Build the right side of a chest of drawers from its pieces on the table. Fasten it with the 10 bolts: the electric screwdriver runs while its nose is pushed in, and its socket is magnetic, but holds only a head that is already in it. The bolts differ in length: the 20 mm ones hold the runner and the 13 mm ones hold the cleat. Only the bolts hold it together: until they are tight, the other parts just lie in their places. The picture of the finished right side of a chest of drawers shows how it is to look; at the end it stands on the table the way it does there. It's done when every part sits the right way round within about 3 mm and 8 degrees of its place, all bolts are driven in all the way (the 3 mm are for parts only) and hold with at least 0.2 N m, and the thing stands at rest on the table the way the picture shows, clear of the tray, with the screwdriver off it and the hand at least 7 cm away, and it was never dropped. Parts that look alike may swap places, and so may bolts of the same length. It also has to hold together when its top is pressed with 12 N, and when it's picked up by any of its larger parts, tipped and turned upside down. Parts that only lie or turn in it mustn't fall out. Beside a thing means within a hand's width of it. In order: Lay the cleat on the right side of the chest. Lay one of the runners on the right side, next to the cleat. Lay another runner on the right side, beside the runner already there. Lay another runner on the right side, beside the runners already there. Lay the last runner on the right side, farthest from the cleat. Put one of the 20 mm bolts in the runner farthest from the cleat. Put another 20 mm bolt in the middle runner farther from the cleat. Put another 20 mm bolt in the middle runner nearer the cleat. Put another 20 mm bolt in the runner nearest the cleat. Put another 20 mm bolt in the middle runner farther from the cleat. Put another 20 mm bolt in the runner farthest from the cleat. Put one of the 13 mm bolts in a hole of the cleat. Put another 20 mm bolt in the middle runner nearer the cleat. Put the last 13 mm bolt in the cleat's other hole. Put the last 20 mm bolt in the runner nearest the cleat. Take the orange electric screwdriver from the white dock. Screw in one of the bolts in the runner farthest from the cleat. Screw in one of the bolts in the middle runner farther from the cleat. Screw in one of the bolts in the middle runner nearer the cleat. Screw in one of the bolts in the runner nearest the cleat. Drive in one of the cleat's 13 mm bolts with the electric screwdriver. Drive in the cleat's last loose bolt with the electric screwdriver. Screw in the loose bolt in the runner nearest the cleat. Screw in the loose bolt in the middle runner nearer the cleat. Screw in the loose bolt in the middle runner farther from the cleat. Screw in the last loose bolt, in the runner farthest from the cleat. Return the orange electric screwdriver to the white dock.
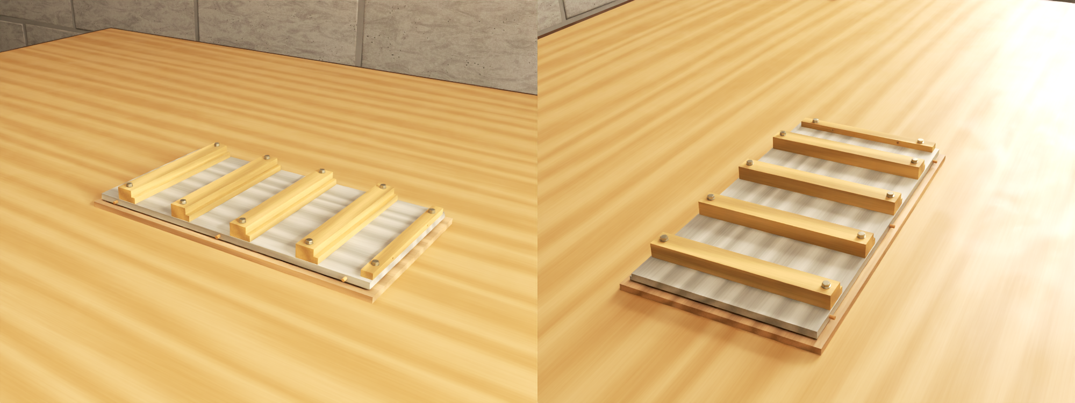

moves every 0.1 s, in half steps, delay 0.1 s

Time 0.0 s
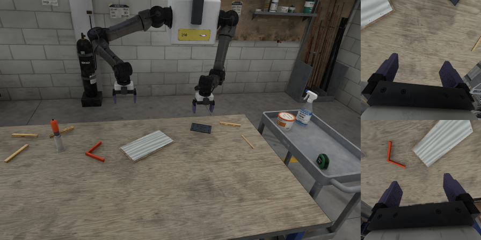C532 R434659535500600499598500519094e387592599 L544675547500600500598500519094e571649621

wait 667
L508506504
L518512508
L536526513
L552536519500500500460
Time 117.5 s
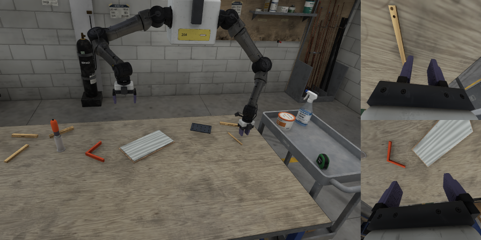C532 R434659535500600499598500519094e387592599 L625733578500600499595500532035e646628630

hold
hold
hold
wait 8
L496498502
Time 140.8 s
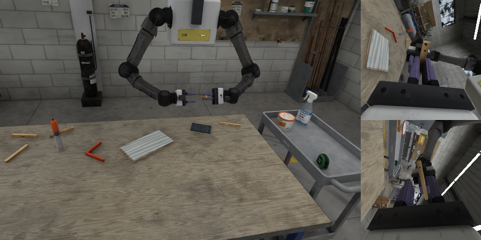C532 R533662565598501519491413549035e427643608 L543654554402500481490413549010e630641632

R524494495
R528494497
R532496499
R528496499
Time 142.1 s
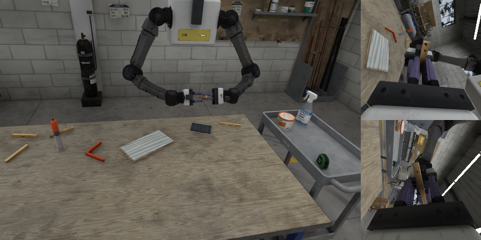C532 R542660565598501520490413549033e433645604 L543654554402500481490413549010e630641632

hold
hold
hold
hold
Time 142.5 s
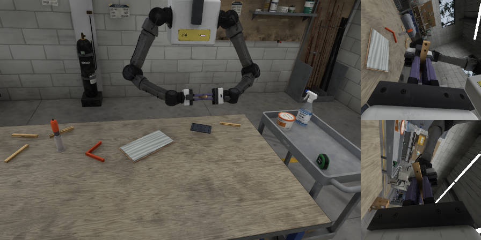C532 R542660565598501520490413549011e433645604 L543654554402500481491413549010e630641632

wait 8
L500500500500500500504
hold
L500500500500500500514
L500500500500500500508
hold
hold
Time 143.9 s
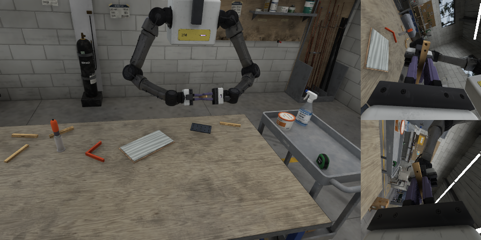C532 R542660565598501520490413549010e433645604 L543654554402500481491413549024e630641632

hold
hold
L500500500500500500510
hold
hold
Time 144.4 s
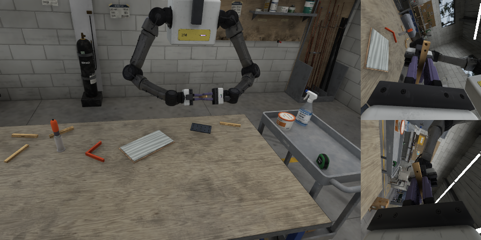C532 R542660565598501520490413549010e433645604 L543654554402500481491413549018e630641632

hold
hold
hold
L506500500
L518500504
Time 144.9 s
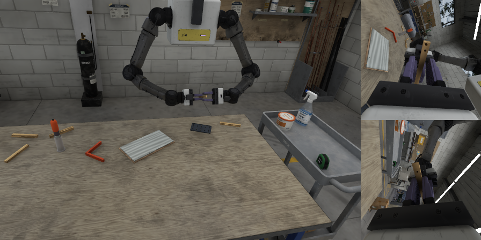C532 R542660565598501520490413549010e433645604 L544654554402500481491413549028e631641632

L536500507
L556500513
L562500514
L552500511
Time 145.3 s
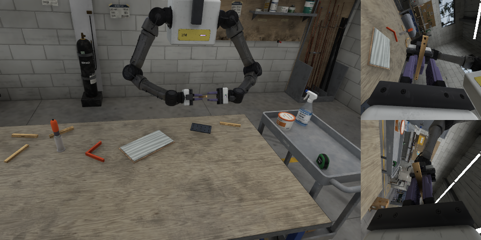C532 R542660565598501520490413549010e433645604 L554654557402500480490413549028e636638637

L530500505
L512500502
hold
hold
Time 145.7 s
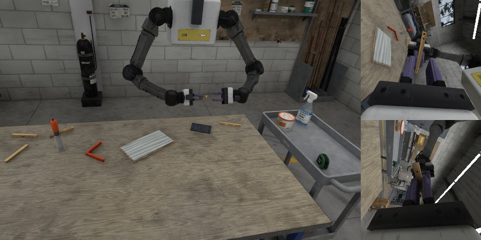C532 R542660565598501520490413549010e433645604 L558654557402500481491413549028e638637639

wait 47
R496504500500500504500e492492492 L504500502498502498500
R490514502498500508500 L512502506494508496500
R478528505494500518500 L524502511484518490500
R466548509493500528500 L538504519472530485500
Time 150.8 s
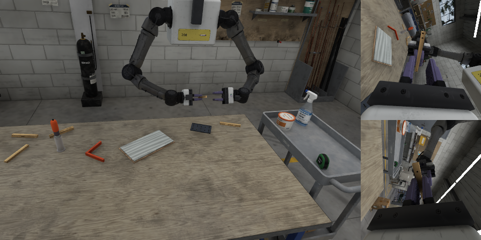C532 R541662565598505520494414550010e430643603 L560654558401501484491415552028e639636638

R452564511491500540500 L553506523463540477500
R442578513491500548500 L565510528457548473500
R434586514489500552500 L573510530451554471500
R432590516487498554500e457454465 L577510532449556469500
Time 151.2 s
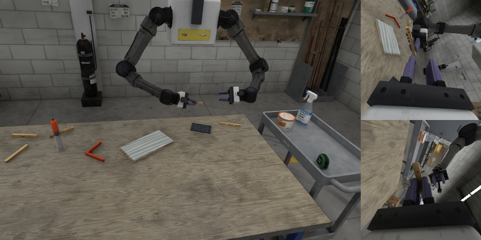C532 R530676568592535518520419555010e420635599 L572656564402518512497435576028e646629632

R432588516487498556500 L577510530451556469500
R432586514487500556500 L579510528451556469500
R430586514489500554500 L581512528451556469500
R428588514489500554500 L581512528449556469500e536450499
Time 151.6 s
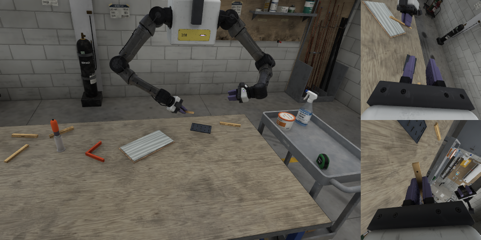C532 R516695571570570514548438562010e415629594 L588658570420547537521464591028e652620629

R428586514487498556500 L581510528449556469500
R428584514487498556500 L581510526451556469500
R428582514487500554500 L581510524451554469500
R428580514489500552500 L579510522451554471500
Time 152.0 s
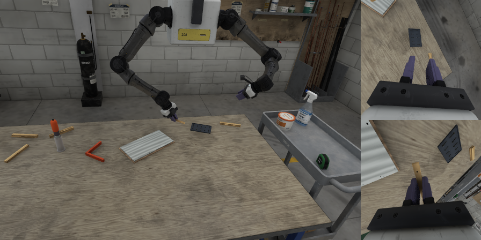C532 R500713574537592508567467567010e417631596 L605660576450577540552489585028e660610632

R436578512489500548500 L581508520451554469500
R448574509491500542500 L580506518451554469500
R464566507493500530500 L574506516453552471500
R480556504496500516500 L568504514457546475500
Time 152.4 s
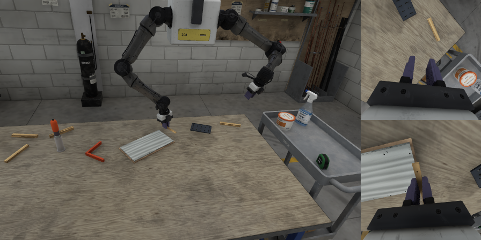C532 R488729576506600501573495568010e423637599 L622662580483596521581501559028e668601642

R490542502498500508500 L552502511466538481500
R496528500 L536502507476526485500
R500516500 L520502504486514490500
hold
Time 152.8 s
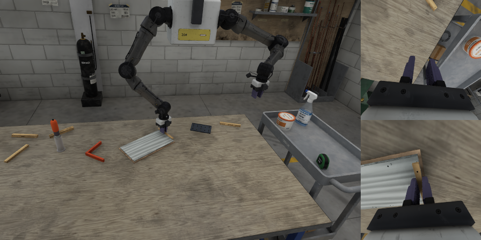C532 R486737576500600499573500568010e427640600 L632663582499600501593500537028e671595650

hold
hold
hold
hold
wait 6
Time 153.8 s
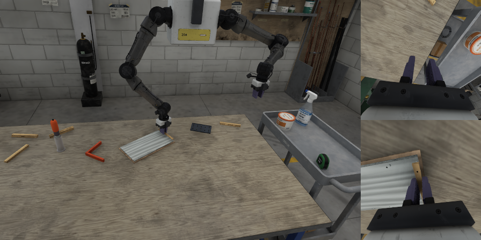C532 R486738576500600499573500568010e427640600 L633663582500600500593500536028e671595650

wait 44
R500504500
R498508500
R498510500502500500500
R498512500
R500510498
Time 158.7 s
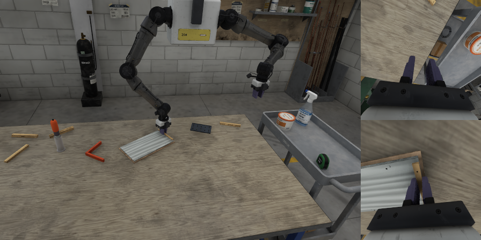C532 R485739576500600500573500568010e428640600 L633663582500600500593500536028e671595650

R500508500
hold
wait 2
R500506500498500500500
hold
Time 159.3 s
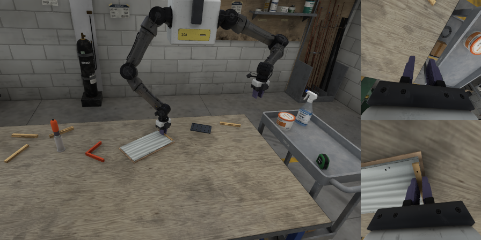C532 R485740576500600501573500568010e428641600 L633663582500600500593500536028e671595650

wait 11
R500506500500500500504
hold
R500506500498500500514
R500506500498500500506
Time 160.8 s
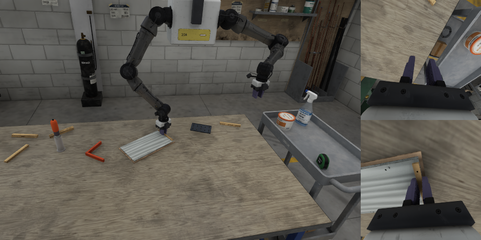C532 R485740576499600500573500568011e428641600 L633663582500600500593500536028e671595650

R500504500500500500517
R498502498500500500500
R498500498
R502494502
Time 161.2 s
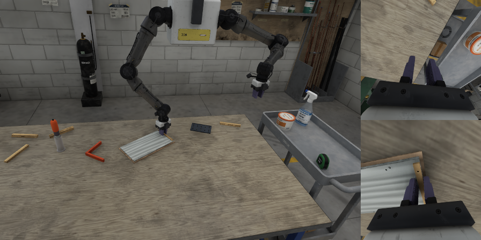C532 R485740576500600500573500568023e428641600 L633663582500600500593500536028e671595650

R498486500
R494472502
R492460508
R490462512
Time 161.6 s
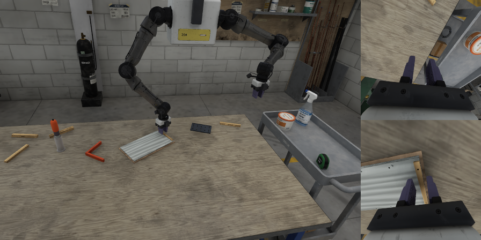C532 R485735577500600500573500568028e424638600 L633662582500600500593500536028e671595650

R490472512 L500500500
R494484508
hold
R500498500
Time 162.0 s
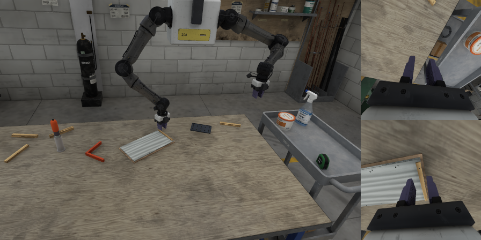C532 R483730579500600500573500568028e421637601 L633662582500600500593500536028e671595650

R500500500
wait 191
L500502502
L496512506500496500500
L488526514500488500504
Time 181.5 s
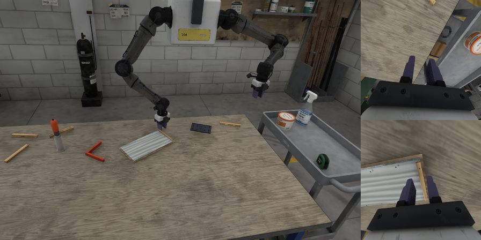C532 R483730579500600500573500568028e421637601 L633663582500600500593500537028e671595651

L479544527500480500500
L469560539500472500518
L463576547500466500500
L459584551500464500500
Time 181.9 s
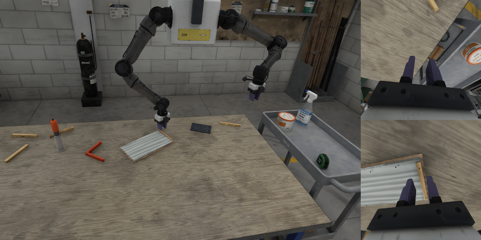C532 R483730579500600500573500568028e421637601 L628673588500600500586500552032e669601653

L459584551500462500500
L459584551500462500500
L459584551500462500500e476546515
L459584551500460500500
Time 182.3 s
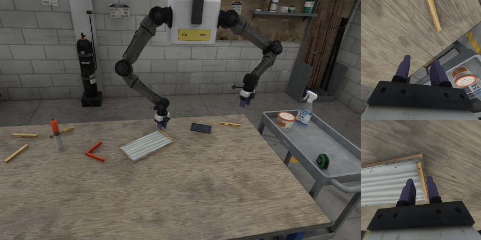C532 R483730579500600500573500568028e421637601 L619692599500600500568500573046e664611656

L459582549500460500500
L457584551500462500500
L457586551500462500500
L459586549498462500500
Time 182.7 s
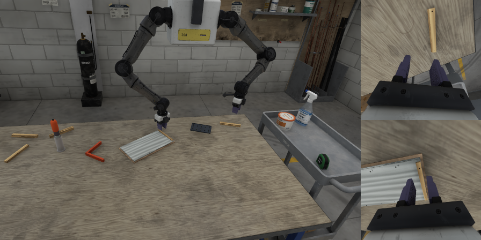C532 R483730579500600500573500568028e421637601 L610710610500600500544500590046e656623662

L461582547498464500500
L465576541500470500500e456544521
L475566531500478500500
L484554520500484500500
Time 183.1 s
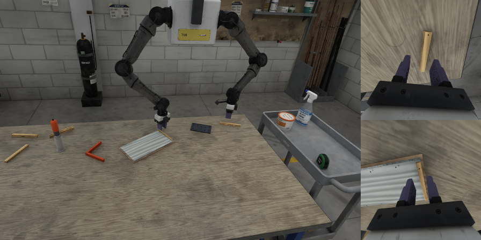C532 R483730579500600500573500568028e421637601 L602727619499600500521500598046e647632666

L494536512
L498520504
hold
hold
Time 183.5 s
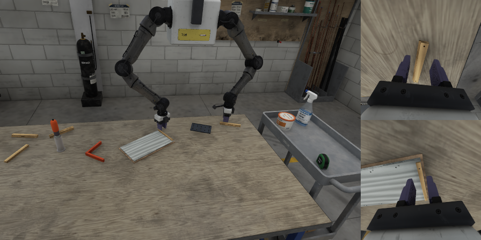C532 R483730579500600500573500568028e421637601 L601734622499600500516500599046e644635667

hold
hold
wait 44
L504504500
L510510500
